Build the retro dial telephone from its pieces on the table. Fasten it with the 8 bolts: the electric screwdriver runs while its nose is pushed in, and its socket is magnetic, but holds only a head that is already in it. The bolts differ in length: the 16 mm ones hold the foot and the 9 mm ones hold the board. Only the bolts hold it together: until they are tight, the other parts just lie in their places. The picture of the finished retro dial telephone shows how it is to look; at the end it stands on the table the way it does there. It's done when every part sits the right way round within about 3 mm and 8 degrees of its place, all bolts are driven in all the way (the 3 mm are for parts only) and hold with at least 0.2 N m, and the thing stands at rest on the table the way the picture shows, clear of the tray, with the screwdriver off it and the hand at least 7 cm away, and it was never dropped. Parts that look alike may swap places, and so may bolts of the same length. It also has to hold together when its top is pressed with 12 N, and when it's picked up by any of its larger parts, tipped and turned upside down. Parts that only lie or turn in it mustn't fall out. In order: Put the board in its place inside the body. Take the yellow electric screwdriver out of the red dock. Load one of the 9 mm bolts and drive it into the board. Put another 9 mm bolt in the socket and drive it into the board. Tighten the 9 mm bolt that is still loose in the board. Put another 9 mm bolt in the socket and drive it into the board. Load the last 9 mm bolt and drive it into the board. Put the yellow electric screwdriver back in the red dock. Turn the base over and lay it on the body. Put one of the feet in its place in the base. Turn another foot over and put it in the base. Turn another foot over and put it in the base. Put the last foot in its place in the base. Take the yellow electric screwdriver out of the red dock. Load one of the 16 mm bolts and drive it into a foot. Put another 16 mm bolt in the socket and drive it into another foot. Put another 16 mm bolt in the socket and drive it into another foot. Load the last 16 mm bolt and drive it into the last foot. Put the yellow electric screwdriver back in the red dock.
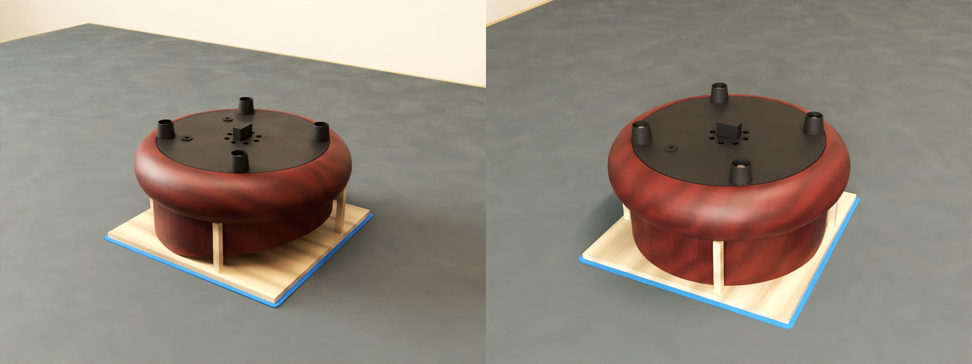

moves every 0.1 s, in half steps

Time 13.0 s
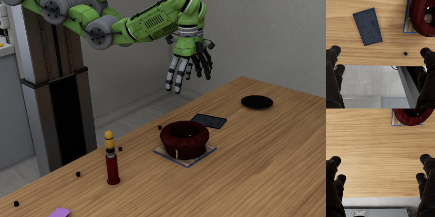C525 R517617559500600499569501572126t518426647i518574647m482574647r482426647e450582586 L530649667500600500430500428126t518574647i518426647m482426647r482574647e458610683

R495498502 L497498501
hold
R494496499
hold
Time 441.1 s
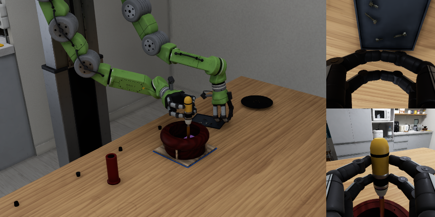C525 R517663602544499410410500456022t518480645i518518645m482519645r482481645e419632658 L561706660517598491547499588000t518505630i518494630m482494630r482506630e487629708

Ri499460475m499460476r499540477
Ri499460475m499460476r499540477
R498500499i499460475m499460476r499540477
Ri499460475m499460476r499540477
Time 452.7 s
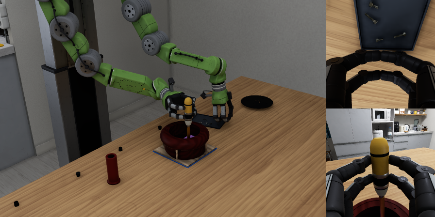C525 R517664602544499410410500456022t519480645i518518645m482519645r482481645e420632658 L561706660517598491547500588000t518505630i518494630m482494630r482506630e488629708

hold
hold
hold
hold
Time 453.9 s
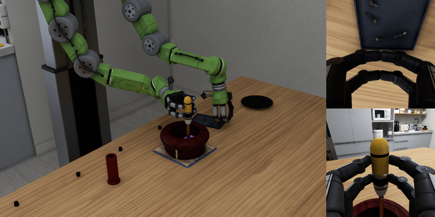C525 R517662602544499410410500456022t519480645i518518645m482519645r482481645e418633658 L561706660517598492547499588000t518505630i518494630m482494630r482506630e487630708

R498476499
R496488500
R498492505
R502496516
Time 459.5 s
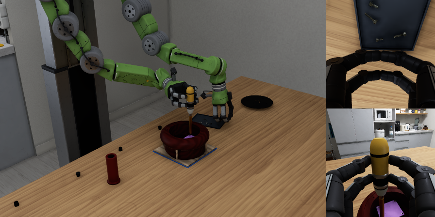C525 R520660620544500410410501456022t519480645i518518645m482519645r482480645e422631663 L561706660517598491547500588000t518505630i518494630m482494630r482506630e487629708

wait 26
Rr500541476
hold
hold
hold
hold
hold
hold
hold
hold
hold
hold
hold
hold
hold
hold
hold
hold
hold
hold
Ri500460476
hold
hold
hold
hold
hold
Rt500528486
hold
hold
hold
hold
hold
hold
hold
hold
hold
hold
hold
hold
R496498500
R495500502
R492502503
R492504503
R495504502
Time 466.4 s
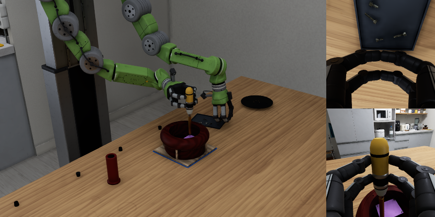C525 R519661620544500410410501456022t519480645i518518645m482519645r482480645e422631664 L561706660517598491547500588000t518505630i518494630m482494630r482506630e487629708

R496502500
R496502498
hold
hold
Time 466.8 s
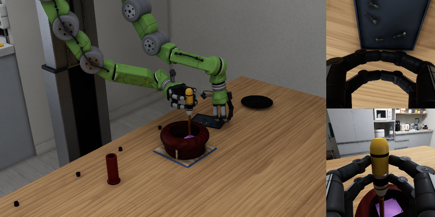C525 R519662620544500410410501456022t519480645i518518645m482519645r482481645e422631664 L561706660517598491547500588000t518505630i518494630m482494630r482506630e487629708

hold
hold
Rm500460476
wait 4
R497500501
R497502501
R496506500
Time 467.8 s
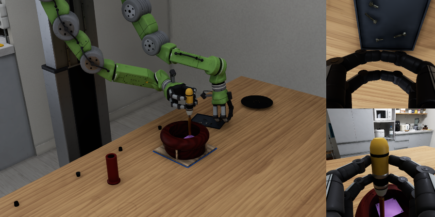C525 R519662620544499410410501456022t519480645i518518645m482519645r482481645e423631664 L561706660517598491547500588000t518505630i518494630m482494630r482506630e487629708

hold
R496506498
R498506499
R498508499
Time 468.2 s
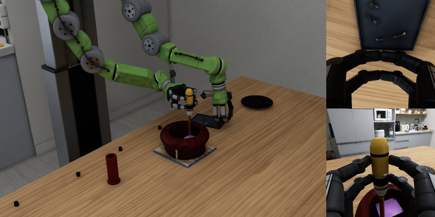C525 R519663620544499410410501456022t519480645i518518645m482519645r482481645e423631664 L561706660517598491547499588000t518505630i518494630m482494630r482506630e488629708

hold
hold
hold
R496504500
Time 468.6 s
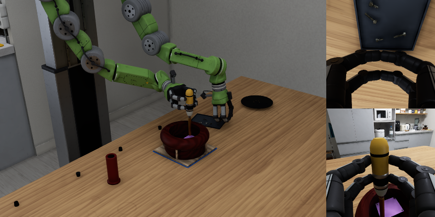C525 R520663620544500410410501456022t519480645i518518645m482519645r482481645e423630664 L561706660517598491547500588000t518505630i518494630m482494630r482506630e488629708

R496506500
hold
R496506498
hold
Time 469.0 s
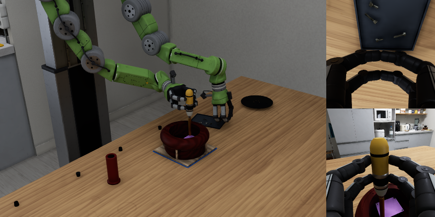C525 R520663620544499410410501456022t519480645i518518645m482519645r482481645e424630664 L561706660517598491547500588000t518505630i518494630m482494630r482506630e488629708

hold
R496508498
hold
Ri500461476
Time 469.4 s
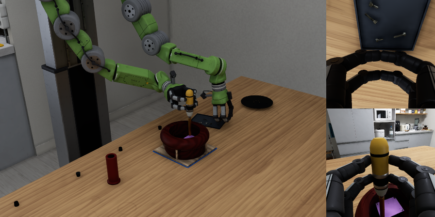C525 R520664620544499410410501456022t519480645i518518645m482519645r482481645e424630664 L561706660517598491547500588000t518505630i518494630m482494630r482506630e488629708

hold
hold
hold
R494506499500502500500t500526488i500458473m500457473r500538478
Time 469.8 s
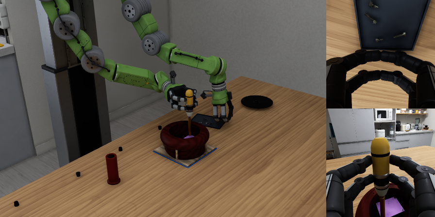C525 R520664620544499410410501456022t519481645i518519646m482520646r482482644e424630664 L561706660517598491547500588000t518505630i518494630m482494630r482506630e488629708

hold
Ri500459474r500539478
Rt499527487i500460475m500459475r500540477e506488501
hold
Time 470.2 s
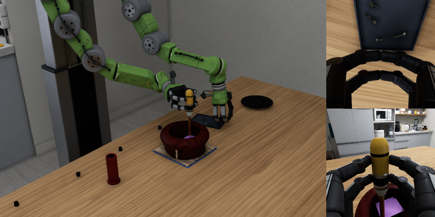C525 R520663620543499410410501457022t519480645i518519645m482519645r482481645e425629664 L561706660517598492547499588000t518505630i518494630m482494630r482506630e488629708

hold
R496508498
hold
hold
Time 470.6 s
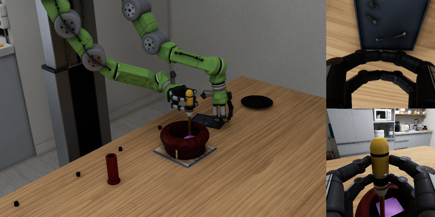C525 R520664620543499410410501457022t518480645i518518645m482519645r482481645e425629664 L561706660517598491547499588000t518505630i518494630m482494630r482506630e488628708

hold
hold
hold
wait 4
R495508498
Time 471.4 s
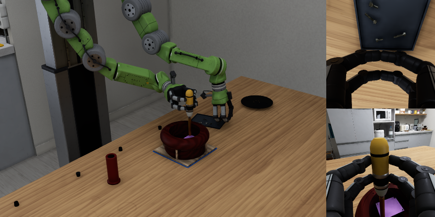C525 R520664620543499410410501457022t518480645i518518645m482519645r482481645e425629664 L561706660517598491547500588000t518505630i518494630m482494630r482506630e488628708

hold
hold
hold
hold
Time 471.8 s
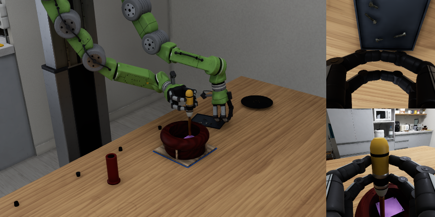C525 R520664620543499410410501457022t518480645i518518645m482519645r482481645e425629664 L561706660517598491547500588000t518505630i518494630m482494630r482506630e488628708

hold
hold
hold
hold
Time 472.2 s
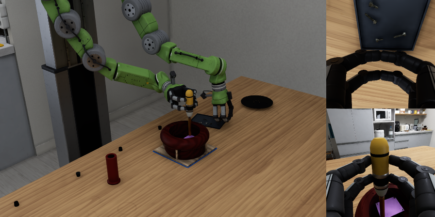C525 R520664620543499410410501457022t518480645i518518645m482519645r482481645e425629664 L561706660517598491547500588000t518505630i518494630m482494630r482506630e488628708

hold
hold
Rm500459474r500540477
hold
hold
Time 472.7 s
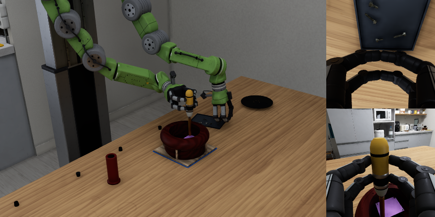C525 R520664620543499410410501457022t518480645i518518645m482519645r482481645e425629664 L561706660517598491547500588000t518505630i518494630m482494630r482506630e488628708

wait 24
Rt500527486
hold
hold
hold
hold
hold
hold
hold
hold
hold
Rr500540478
hold
hold
Rr500540477
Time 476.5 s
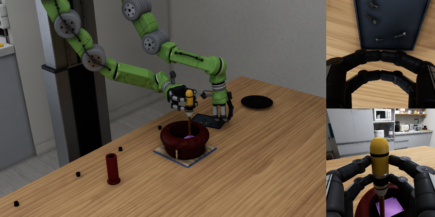C525 R520664620543499410410501457022t518480645i518518645m482519645r482481645e425629664 L561706660517598491547500588000t518505630i518494630m482494630r482506630e488628708

hold
hold
hold
hold
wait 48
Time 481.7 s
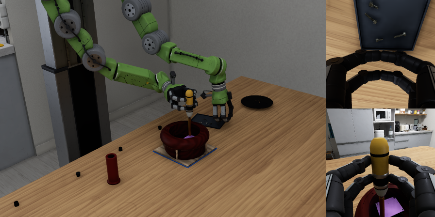C525 R520664620543499410410501457022t518480645i518518645m482519645r482481645e425629664 L561706660517598491547500588000t518505630i518494630m482494630r482506630e488628708

hold
hold
hold
hold
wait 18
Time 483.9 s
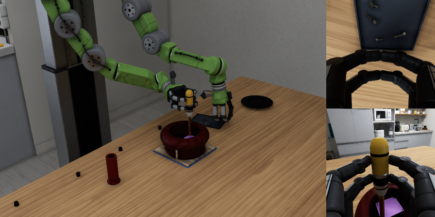C525 R520664620543499410410501457022t518480645i518518645m482519645r482481645e425629664 L561706660517598491547500588000t518505630i518494630m482494630r482506630e488628708

Rm499460475 L501498503
R496504498 L513498515
R496500498 L528496530
R496492498 L547492547
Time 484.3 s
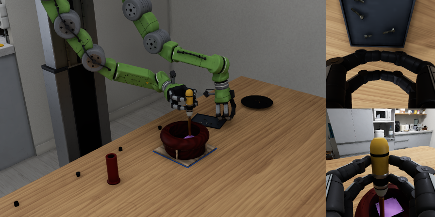C525 R519663620543499410410501457022t518480645i518518645m482519645r482481645e425629664 L566706665517598491547500588000t518505630i518494630m482494630r482506630e489628709

R496484498 L555488558
R496470498 L545488551500500500500
R496452500 L528488535
R493446501r499540477 L512492518
